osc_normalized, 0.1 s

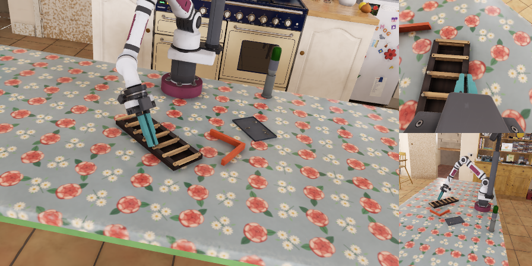R 478 -6 34, 33 44 -83, 77 -64 -3, 6. Camera 1395 191 644, -86 -6 -51, -13 98 12

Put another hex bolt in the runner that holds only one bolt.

[0.000, 0.000, 0.000, 0.000, 0.000, 0.000, 0.70]
